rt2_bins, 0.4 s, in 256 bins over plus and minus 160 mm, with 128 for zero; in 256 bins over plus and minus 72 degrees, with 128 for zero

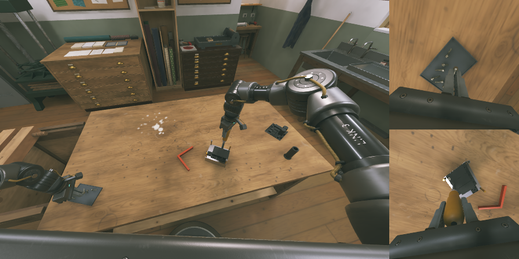R 621 -166 219, 1 0 -100, -74 67 0, 34. L 309 619 60, 3 -6 -100, -93 -38 -1, 4. Base. Camera 127 3 803, 66 2 -75, 3 -100 0

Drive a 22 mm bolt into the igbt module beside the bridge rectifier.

0 128 128 127 128 128 128 255 146 55 131 110 119 130 255 128 128 128
